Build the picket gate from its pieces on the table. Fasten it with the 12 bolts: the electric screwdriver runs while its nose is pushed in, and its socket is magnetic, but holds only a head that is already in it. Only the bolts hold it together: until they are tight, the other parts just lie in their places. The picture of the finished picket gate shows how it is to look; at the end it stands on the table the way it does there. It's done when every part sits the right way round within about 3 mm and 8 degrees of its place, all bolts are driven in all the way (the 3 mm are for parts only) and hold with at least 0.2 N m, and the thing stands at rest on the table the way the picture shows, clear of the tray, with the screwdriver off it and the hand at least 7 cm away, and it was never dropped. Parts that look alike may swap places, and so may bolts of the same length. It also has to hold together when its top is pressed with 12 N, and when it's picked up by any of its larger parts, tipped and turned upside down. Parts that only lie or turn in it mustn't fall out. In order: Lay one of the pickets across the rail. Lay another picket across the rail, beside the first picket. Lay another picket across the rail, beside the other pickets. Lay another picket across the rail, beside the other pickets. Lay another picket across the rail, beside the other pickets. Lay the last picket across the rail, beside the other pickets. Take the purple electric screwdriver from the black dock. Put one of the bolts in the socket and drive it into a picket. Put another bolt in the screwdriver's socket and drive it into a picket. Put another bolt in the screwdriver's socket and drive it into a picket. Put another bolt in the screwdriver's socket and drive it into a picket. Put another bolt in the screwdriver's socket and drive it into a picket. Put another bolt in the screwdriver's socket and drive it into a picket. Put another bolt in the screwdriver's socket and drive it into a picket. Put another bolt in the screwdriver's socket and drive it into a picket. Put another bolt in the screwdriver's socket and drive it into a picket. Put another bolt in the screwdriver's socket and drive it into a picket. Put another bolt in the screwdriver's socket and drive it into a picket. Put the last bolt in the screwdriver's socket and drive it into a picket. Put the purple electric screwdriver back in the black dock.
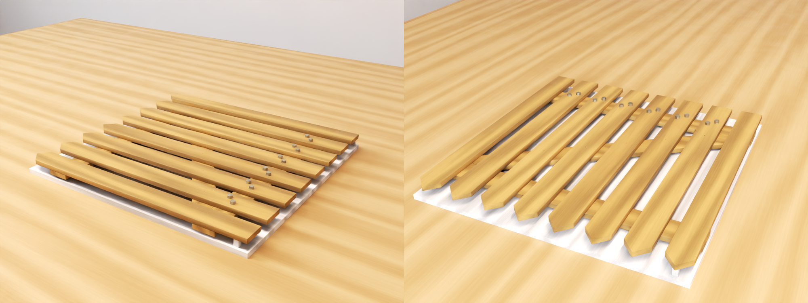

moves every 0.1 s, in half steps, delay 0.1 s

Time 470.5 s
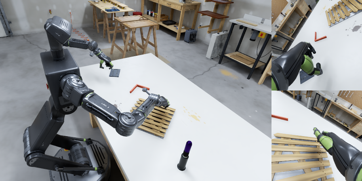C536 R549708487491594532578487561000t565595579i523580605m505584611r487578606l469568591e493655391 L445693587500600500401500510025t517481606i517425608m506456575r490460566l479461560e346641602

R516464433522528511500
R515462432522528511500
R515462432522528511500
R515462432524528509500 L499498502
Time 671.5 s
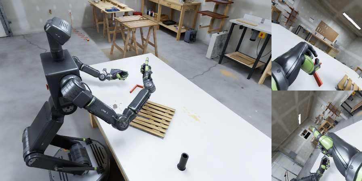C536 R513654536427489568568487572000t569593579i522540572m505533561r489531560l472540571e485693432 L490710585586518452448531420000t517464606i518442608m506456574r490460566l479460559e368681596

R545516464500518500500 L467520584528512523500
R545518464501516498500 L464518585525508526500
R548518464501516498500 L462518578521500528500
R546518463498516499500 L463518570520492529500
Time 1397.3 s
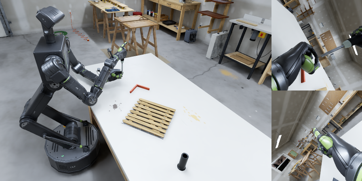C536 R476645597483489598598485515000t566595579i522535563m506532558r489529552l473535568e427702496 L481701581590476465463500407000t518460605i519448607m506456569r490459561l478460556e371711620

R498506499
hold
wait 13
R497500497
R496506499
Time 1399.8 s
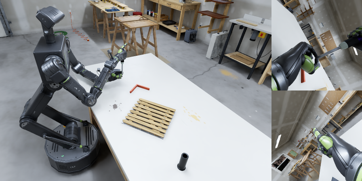C536 R476648597483489598598485515000t566595579i522535563m506532558r489529552l473535568e426703495 L481701581590476465463500407000t518461605i519447607m506456569r490459561l478460556e371711620

R497484500
R498484499
R498486499
hold
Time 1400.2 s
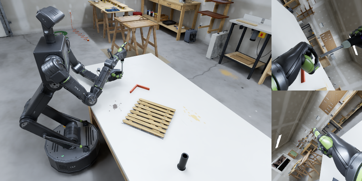C536 R476645597483489598598485515000t566595579i522535563m506532558r489529552l473535568e426702495 L481701581590476465463500407000t518460605i519448607m506456569r490459561l478460556e371711620

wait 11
R497496497
hold
hold
hold
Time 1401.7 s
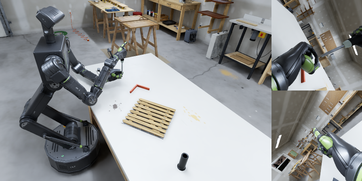C536 R476645596483489598598485515000t566595579i522535563m506532558r489529552l473535568e427702496 L481701581590476465463500407000t518460605i519448607m506456569r490459561l478460556e371711620

hold
hold
hold
hold
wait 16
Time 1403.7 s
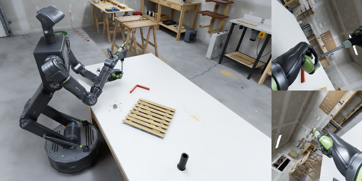C536 R476645596483489598598485515000t566595579i522535563m506532558r489529552l473535568e427702496 L481701581590476465463500407000t518460605i519448607m506456569r490459561l478460556e371711620

hold
hold
hold
hold
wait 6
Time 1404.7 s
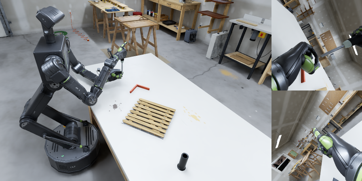C536 R476645596483489598598485515000t566595579i522535563m506532558r489529552l473535568e427702496 L481701581590476465463500407000t518460605i519448607m506456569r490459561l478460556e371711620

hold
hold
hold
hold
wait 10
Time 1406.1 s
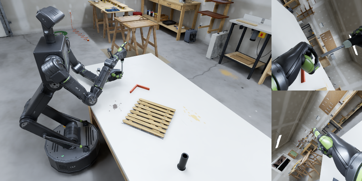C536 R476645596483489598598485515000t566595579i522535563m506532558r489529552l473535568e427702496 L481701581590476465463500407000t518460605i519448607m506456569r490459561l478460556e371711620

R498496499498500499500
hold
hold
hold
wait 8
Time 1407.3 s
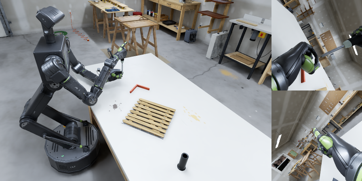C536 R476645597483489598598485515000t566595579i522535563m506532558r489529552l473535568e427702496 L481701581590476465463500407000t518460605i519448607m506456569r490459561l478460556e371711620

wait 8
R497490497 Lt500501500i500499500m500500502r500500501l501500501
R498484496 Lt500504501i499495501m500501503r500500502l500500502
R503482487497498503500e521486484 L496496502502502501500t500505501i499493501m500500505
R507484475495496509500e536476460 L494494508505504504500t500505501i499494500m500500502r500500502l500500502
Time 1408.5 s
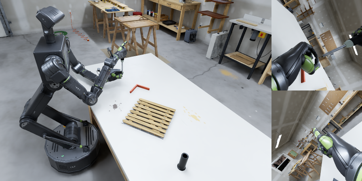C536 R476643596483489598598486516000t566595579i522535563m506532558r489529552l473535568e429700495 L481701582590476464463500407000t518464606i518443608m506457572r490459563l478460557e371711620

R513494462493494512500e541470438 L489490517509510508500m500500502r500500502
R517502451491494514500 L484486526512516510500i500498500m500500501r500500502
R517510447489494514500e526472428 L479484535518522512500l500500501
R516510449490492512500 L477482538521526515500
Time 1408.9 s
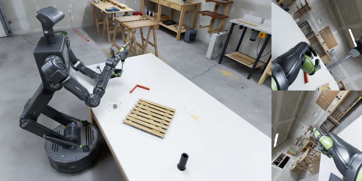C536 R479643588480492598598495520000t566595579i522535563m506532558r489529552l473535568e434696485 L478699585588485455455504411003t517466607i518440608m506457574r490459565l478460558e368708628

R516510449491492511500 L475480539521526515500l500501501
R518512450491494511500 L475480539521526515500
R517512447492494509500 L475480539523526513500
R516510446495494506500 L477478538521528512500
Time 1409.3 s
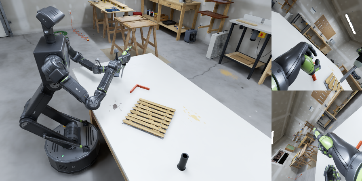C536 R484647575475497597597506525000t566595579i522535563m506532558r489529552l473535568e438689468 L472696594576505436436512424003t517467607i518439608m506457574r490459566l478461560e361692651

R517510444496496505500 L477480538521528512500
R517510444495498503500 L475480539522528511500
R516512446 L475482539522528511500
R515512447497498497500e487486456 L475480539521528509500
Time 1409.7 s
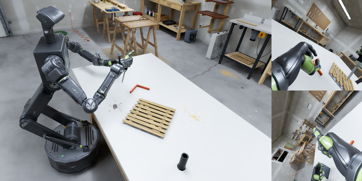C536 R488650564474498596596510526000t565595579i522535563m506532558r489529552l473535568e436686457 L467693602561523424420517442003t517467607i518439608m506457574r490459566l478461560e356674664

R515512447498498496500 L474482538522528508500
R513512446499500494500 L475482537523528506500
R512512448501500493500 L475484539523528506500
R510512446501500493500 L474484541525526505500
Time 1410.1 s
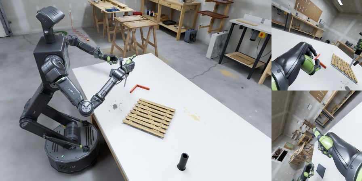C536 R491653554473499596596507527000t565595579i522535563m506532558r489529552l473535568e433685451 L462690609545537418411520460003t517467607i518439608m506457574r490459566l478461560e352664669

R510512446502502491500 L473486540526526503500
R510514446504504493500 L472486537526526500500
R510514446504504493500 L472486534526526500500
R510514446502504491500 L472488531527526499500
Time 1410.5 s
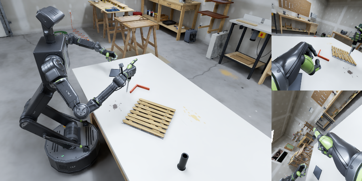C536 R493656543475498597597501525000t565595579i522535563m506532558r489529552l473535568e428687446 L455688618528553420405524482003t517467607i518439608m506457574r490459566l478461560e346661669

R509514448503506490500 L472490528528522497500
R508514447505506491500 L473492527529520496500
R505514447505506491500 L474494525532518495500
R508514447504508493500 L475498521534518497500
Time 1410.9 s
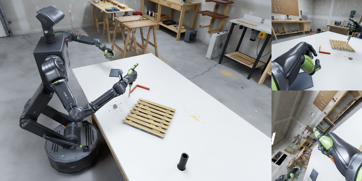C536 R496659532479496598598493521000t565595579i522535563m506532558r489529552l473535568e421691445 L449687625517569430404527503003t517467607i518439608m506457574r490459566l478461560e344655671

R508516447504508493500 L476498517534514497500
R508514447504508493500 L479500513535512498500
R508514447504508495500e475512495 L481502510534510499500
R508514447504508495500 L482504509534510502500
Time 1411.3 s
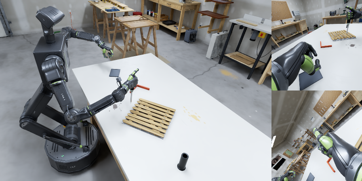C536 R499663519486494599598487513000t565595579i522535563m506532558r489529552l473535568e414696444 L444689629512586450406525521003t517467607i518439608m506457574r490459566l478461560e342646672

R506516445501510496500 L482506506536508504500
R505516447503510497500 L485506503536508504500
R505514447503510497500 L484506500535508505500
R505514447503510497500 L486508499536506506500
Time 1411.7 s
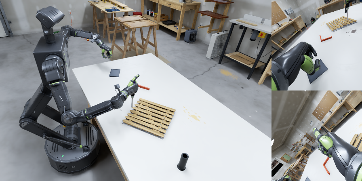C536 R500667509492492599599485506000t565595579i522535563m506532558r489529552l473535568e410698444 L441691631507595471406516531003t517467607i518439608m506457574r490459566l478461560e342644672

R503514448501510498500 L488508498535504508500
R504514454503508500500 L490508500531504507500
R502510466503506500500 L493506499523502506500
R501504477501504498500 L493504499516502506500
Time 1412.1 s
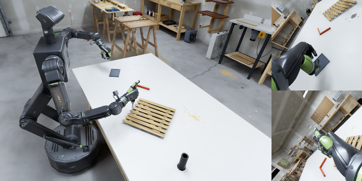C536 R502671498500489599599484499000t565595579i522535563m506532558r489529552l473535568e405700445 L439693632500600496407502537003t517467607i518439608m506457574r490459566l478461560e346650672

R499500489 L496500499509500502500
hold
hold
hold
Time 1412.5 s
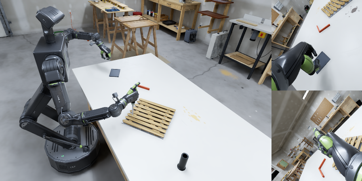C536 R502671496500489599599484498000t565595579i522535563m506532558r489529552l473535568e405700445 L438694632499600500407499537003t517467607i518439608m506457574r490459566l478461560e347651672

hold
R498496499 B500497501
B501490505
B503479512
R501500493 B505467518
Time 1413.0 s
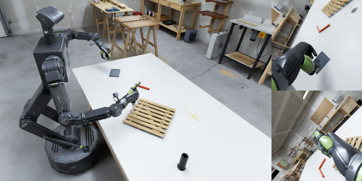C536 R504670496499489599599483500000t565595579i522535563m506532558r489529552l473535568e408700442 L438694631500600499406500535003t517467607i518439608m506457574r490459566l478461560e346651668

Re499494492 B507457523
B508449526
B509443530
B510439532
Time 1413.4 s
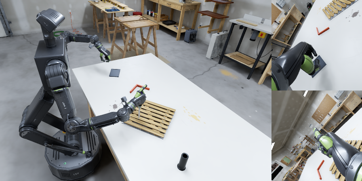C536 R514671487492489599598484506000t565595579i522535563m506532558r489529552l473535568e419700430 L439693618499600500404500529003t517467607i518439608m506457574r490459566l478461560e345651653

B511437534
B511438533
B510441532
B509446529
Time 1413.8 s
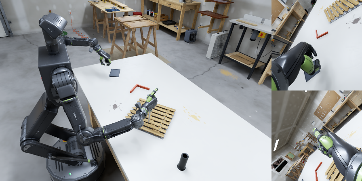C536 R530671479483489598597484516000t565595579i522535563m506532558r489529552l473535568e440700412 L442693601499600500402499519003t517467607i518439608m506457574r490459566l478461560e345651627

B507453525
B506461520
B504471515
B503482510
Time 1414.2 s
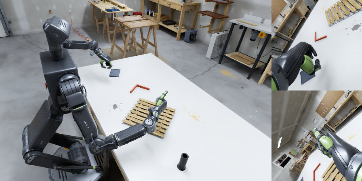C536 R542671472475489596596484523000t565595579i522535563m506532558r489529552l473535568e461700398 L446693588499600500401499512003t517467607i518439608m506457574r490459566l478461560e347651603

hold
hold
hold
hold
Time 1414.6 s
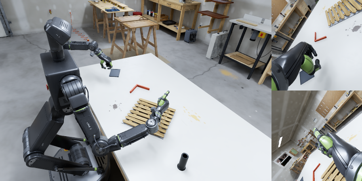C536 R543671473474489596596483524000t565595579i522535563m506532558r489529552l473535568e462700397 L446694588499600500401499511003t517467607i518439608m506457574r490459566l478461560e347650602

hold
hold
hold
hold
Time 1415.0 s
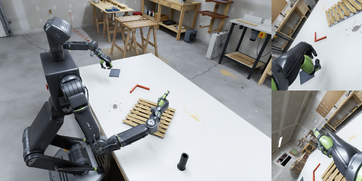C536 R543671473475489596596484523000t565595579i522535563m506532558r489529552l473535568e462700397 L446693587499600500401499511003t517467607i518439608m506457574r490459566l478461560e347651602

hold
hold
hold
hold
R498504499
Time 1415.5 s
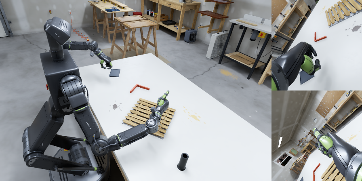C536 R543671473475489596596484524000t565595579i522535563m506532558r489529552l473535568e462700397 L446693587499600500401499511003t517467607i518439608m506457574r490459566l478461560e347651602

R498510499
R497514500
R497514500
R498512499
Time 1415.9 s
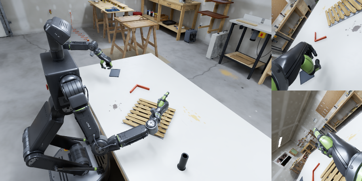C536 R543674473475489596596484523000t565595579i522535563m506532558r489529552l473535568e462701398 L446694587499600500401499511003t517467607i518439608m506457574r490459566l478461560e347651602

R497506497
hold
R498500499
R498500499
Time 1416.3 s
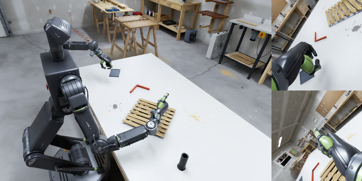C536 R543675473475489596596484524000t565595579i522535563m506532558r489529552l473535568e461701399 L446694587499600500401499511003t517467607i518439608m506457574r490459566l478461560e347651602

hold
hold
hold
hold
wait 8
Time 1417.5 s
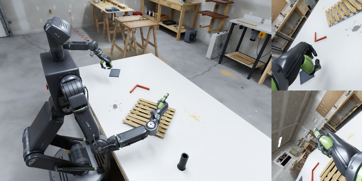C536 R543676473475489596596484524000t565595579i522535563m506532558r489529552l473535568e461701399 L446694587499600500401499511003t517467607i518439608m506457574r490459566l478461560e347651602

hold
hold
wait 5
R500498500
R500502503
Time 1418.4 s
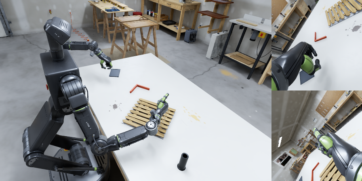C536 R543676473475489596596484524000t565595579i522535563m506532558r489529552l473535568e461701399 L446694587499600500401499511003t517467607i518439608m506457574r490459566l478461560e347651602

R500504503
R499502502
hold
hold
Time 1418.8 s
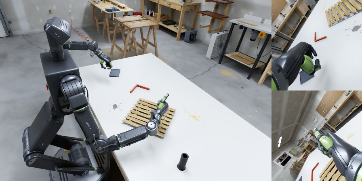C536 R543677473475489596596484524000t565595579i522535563m506532558r489529552l473535568e461702400 L446694587499600500401499511003t517467607i518439608m506457574r490459566l478461560e347651602

hold
hold
hold
hold
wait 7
